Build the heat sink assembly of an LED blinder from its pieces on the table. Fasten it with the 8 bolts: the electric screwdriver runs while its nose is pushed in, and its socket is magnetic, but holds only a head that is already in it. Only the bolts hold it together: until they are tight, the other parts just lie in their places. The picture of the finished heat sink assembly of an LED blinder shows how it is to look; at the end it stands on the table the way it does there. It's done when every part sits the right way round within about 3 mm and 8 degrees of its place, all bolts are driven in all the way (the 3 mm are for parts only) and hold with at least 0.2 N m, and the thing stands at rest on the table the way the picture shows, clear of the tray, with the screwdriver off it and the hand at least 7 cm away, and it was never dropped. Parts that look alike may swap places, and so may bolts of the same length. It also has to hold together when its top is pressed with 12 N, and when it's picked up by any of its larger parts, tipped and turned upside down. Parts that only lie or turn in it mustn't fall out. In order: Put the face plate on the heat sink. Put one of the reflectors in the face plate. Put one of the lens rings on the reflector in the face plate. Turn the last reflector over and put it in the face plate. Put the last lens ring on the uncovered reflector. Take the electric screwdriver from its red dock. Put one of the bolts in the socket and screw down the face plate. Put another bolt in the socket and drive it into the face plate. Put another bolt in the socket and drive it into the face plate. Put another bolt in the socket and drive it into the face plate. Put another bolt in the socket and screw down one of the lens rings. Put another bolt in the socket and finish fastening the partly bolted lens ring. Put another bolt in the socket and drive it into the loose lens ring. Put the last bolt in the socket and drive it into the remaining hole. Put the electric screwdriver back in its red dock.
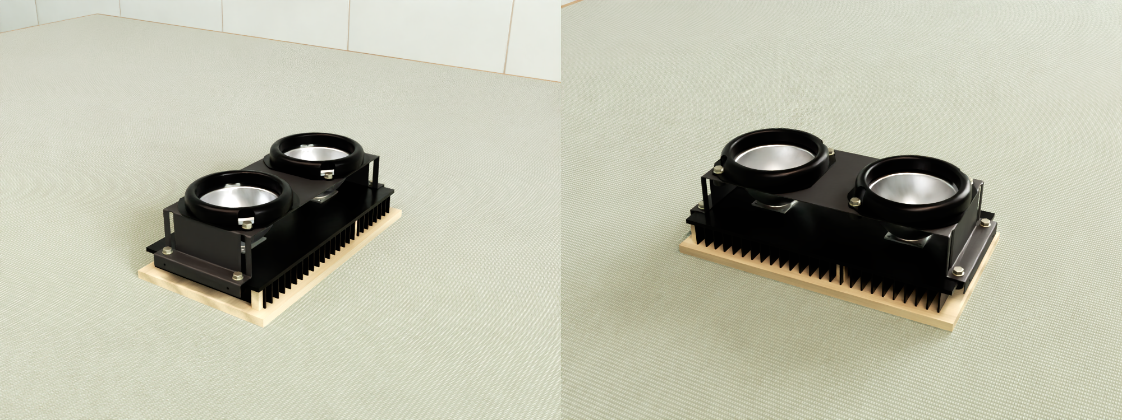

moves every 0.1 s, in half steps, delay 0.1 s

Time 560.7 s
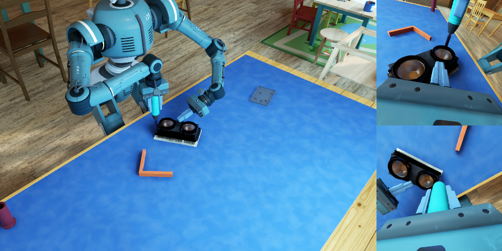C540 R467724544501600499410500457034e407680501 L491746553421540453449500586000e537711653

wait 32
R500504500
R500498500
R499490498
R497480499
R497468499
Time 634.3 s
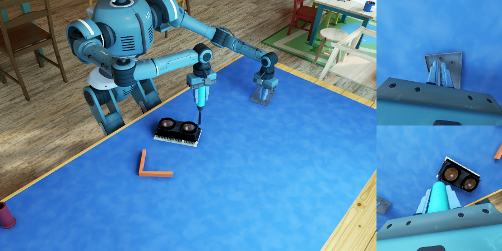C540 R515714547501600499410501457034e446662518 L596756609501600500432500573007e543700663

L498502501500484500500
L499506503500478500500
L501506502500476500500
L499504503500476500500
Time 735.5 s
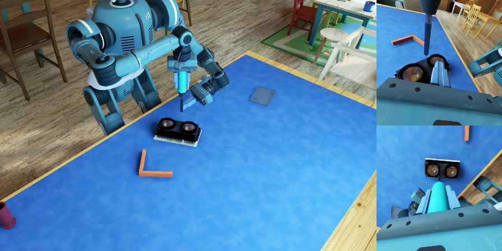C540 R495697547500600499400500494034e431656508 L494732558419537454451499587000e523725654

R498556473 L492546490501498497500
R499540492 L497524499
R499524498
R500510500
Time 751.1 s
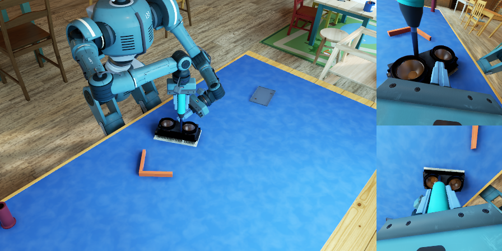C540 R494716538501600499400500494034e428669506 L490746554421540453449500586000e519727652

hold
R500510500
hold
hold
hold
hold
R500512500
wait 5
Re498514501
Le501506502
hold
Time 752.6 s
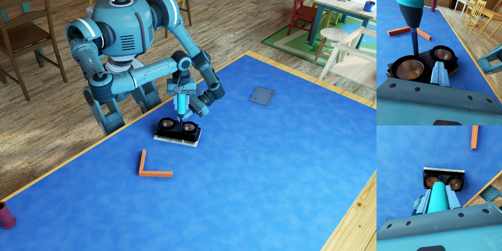C540 R494717538500600499400500494034e428670506 L490746554421540453449500586000e518727652

hold
hold
hold
hold
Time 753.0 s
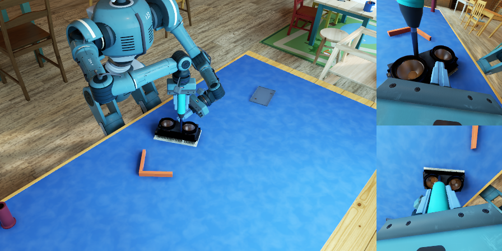C540 R494717538500600499400500494034e428671506 L490746554421540453449500586000e519728652

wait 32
R500510500
R500506500
R500500500
R500490500
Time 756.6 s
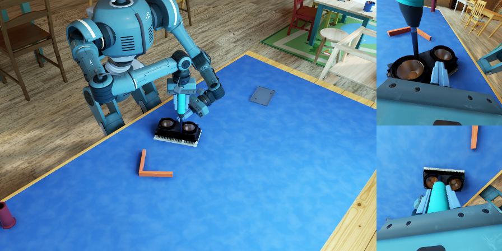C540 R494716538500600499400500494034e428671506 L490746554421540453449500586000e519728652

R500480500
R498468501
R498460501
R500464500
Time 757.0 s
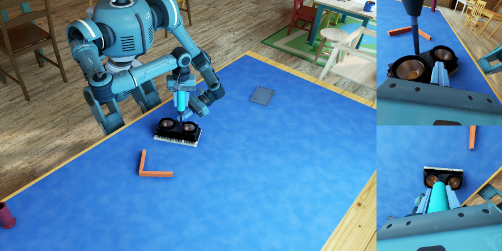C540 R494711538500600499400500494034e428669506 L491746554421540453449500586000e519728652

R503470501
R502480499 L499506503
L499500503
L501480502501500497500
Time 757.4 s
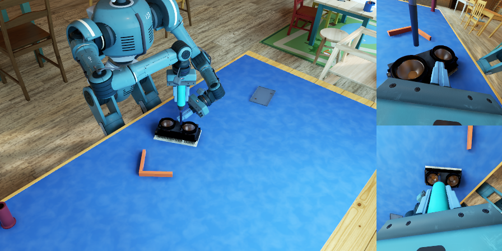C540 R494706538500600499400500494034e429666506 L491746554421540453449499586000e519728652

L504458499
L529446493500500496500
L562446489503502490500
L586456495503502486500
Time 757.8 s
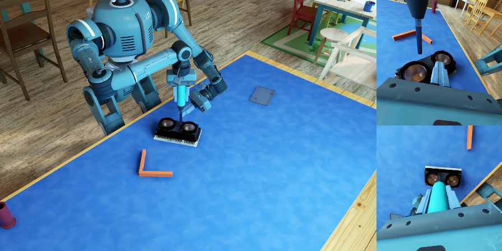C540 R494706538500600499400500494034e428666506 L493738553422542454449500586000e522726652

L593468507504504483500
L596480521505504479500
L600486530504504477500
L599492535504506477500
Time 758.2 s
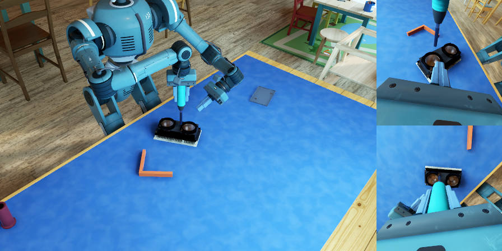C540 R494706538500600499400500494034e428666506 L514731555428554457452504587000e531717648

L598494537506506476500
L595496541506506476500
L593500541506506476500
L594504543505506474500
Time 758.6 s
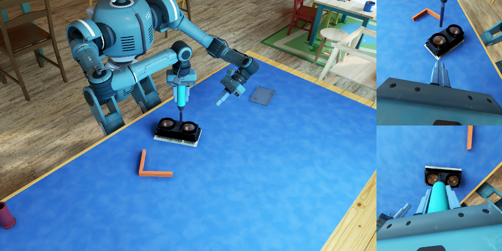C540 R494706538500600499400500494034e428666506 L532730562435565462456508589000e538708650

L597506546507506474500
L594506549508508476500
L592506550508508476500
L590510551508508476500
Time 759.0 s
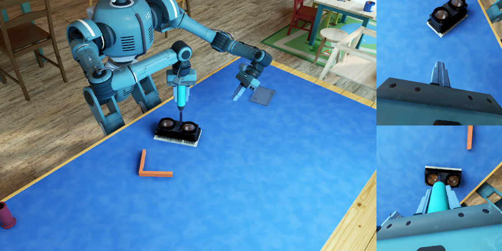C540 R494706538500600499400500494034e428666506 L555731573447579469463512592000e543701652

L591512553508508476500
L591514553510508475500
L589512554510508475500
L589512558510508475500
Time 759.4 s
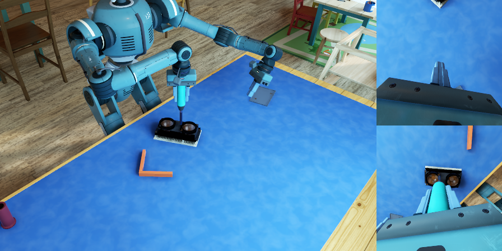C540 R494706538500600499400500494034e428666506 L574733584460589477471512595000e546694652

L586512561510508477500
L585516564510510477500
L586518563510510477500
L583522565510510477500
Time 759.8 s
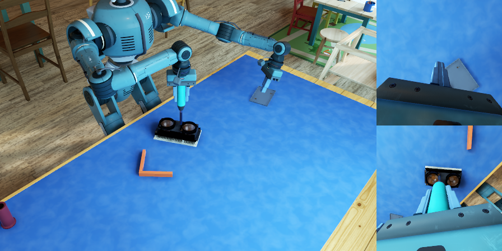C540 R494706538500600499400500494034e428666506 L590736595473595484478510597000e548688652

L577526567510510477500
L572534571510510477500
L567542573510508477500
L553550572511508479500
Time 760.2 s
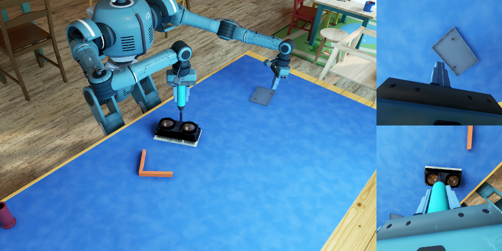C540 R494706538500600499400500494034e428666506 L609742612489599494488505599000e549684651

L540554570510508481500e499512530
L518550557506504487500
L498540539502502495500
L490530519
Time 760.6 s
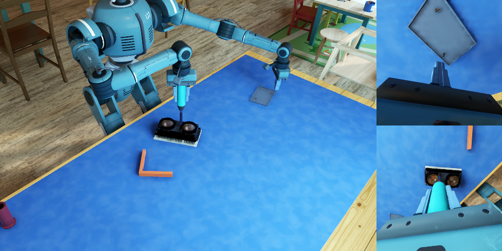C540 R494706538500600499400500494034e428666506 L615753625500600500492500600000e549687656

L493518505
L497510499
hold
hold
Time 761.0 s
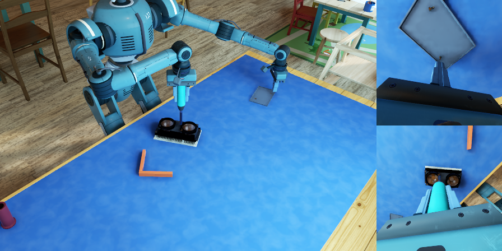C540 R494707538500600499400500494034e428666506 L614756626500600500493500600000e548689659

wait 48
L500504500
L500508500501500497500
L498512501
L499512503500500500500
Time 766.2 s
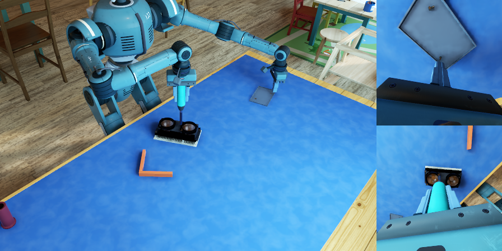C540 R494707538500600499400500494034e428666506 L614757626501600500492500600000e548690659

L499510503
L497506499
L493502498
L489500498
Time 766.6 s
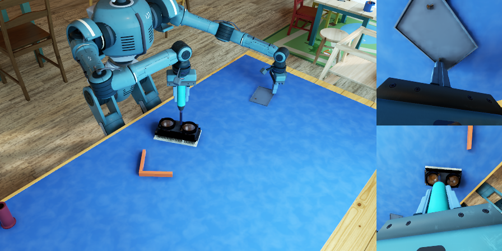C540 R494707538500600499400500494034e428666506 L614759627500600500492500600000e547691659

L485500499
L481500501
L478500500
L481500501
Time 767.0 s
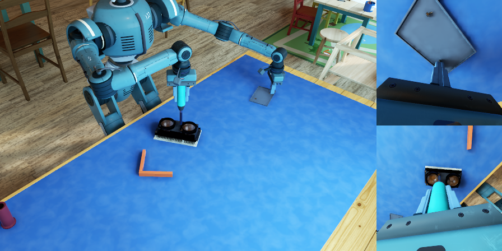C540 R494707538500600499400500494034e428666506 L611759626501600500492500600000e547692664

L485502499
L494500500
L502498499
L506492498
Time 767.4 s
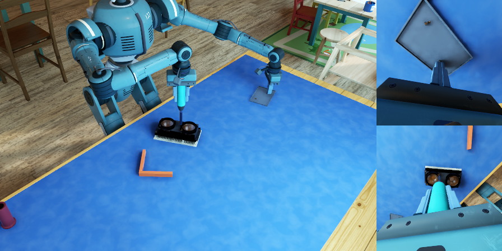C540 R494707538500600499400500494034e428666506 L608759626501600500492500600000e546693668

L504486499
L503484501
L501486502500500500514
L500492500500500500511
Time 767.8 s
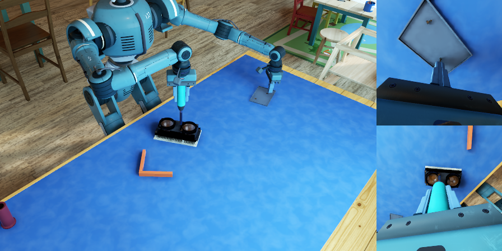C540 R494707538500600499400500494034e428666506 L609757626501600500493500600000e546692667

hold
hold
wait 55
L500502500500502500500
L500504500500506500500
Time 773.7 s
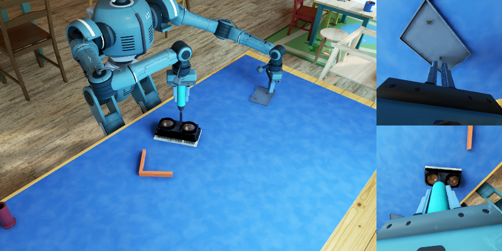C540 R494707538500600499400500494034e428666506 L609756626501600500492500600011e547691667

L500506500500508500500
L498508501500508500500
L498508501500508500500
L500508500500508500500
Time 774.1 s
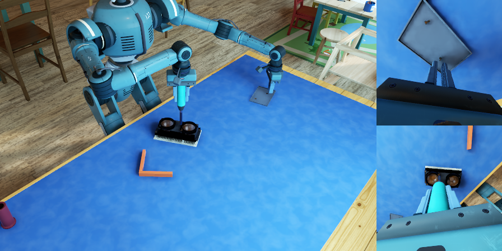C540 R494707538500600499400500494034e428666506 L609757626501600500497500600011e546692667

L500508500
L500510500500502500500
L500510500
L500508500
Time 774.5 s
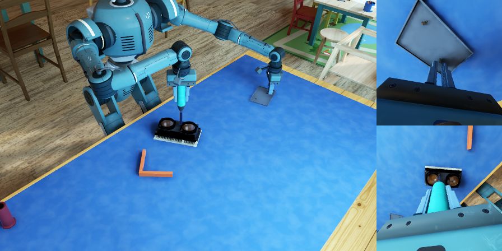C540 R494707538500600499400500494034e428666506 L609759626501600500501500600011e546692667

L500508500
L500508500
hold
L500500500
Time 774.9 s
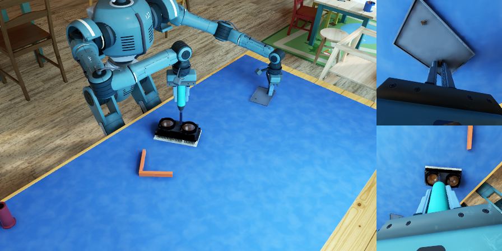C540 R494707538500600499400500494034e428666506 L609761626501600500501500600011e546693666

hold
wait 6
L500500500500500500497
hold
L500500500500500500497
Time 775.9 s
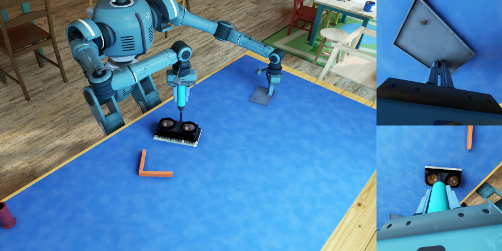C540 R494707538500600499400500494034e428666506 L609761626501600500501500600006e546693666

hold
L500500500500500500497
hold
hold
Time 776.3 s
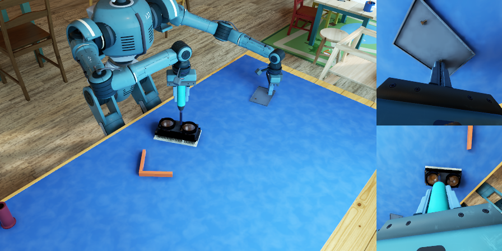C540 R494707538500600499400500494034e428666506 L609761626501600500501500600001e546693666

L500500500500500500505
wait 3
L500500500500500500505
hold
hold
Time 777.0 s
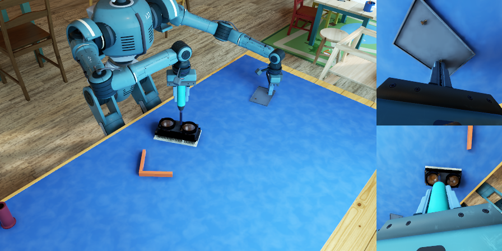C540 R494707538500600499400500494034e428666506 L609761626500600500501500600002e546693666

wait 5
L500498500
L500492500
L499478503
L497462503
L481452495498498505500
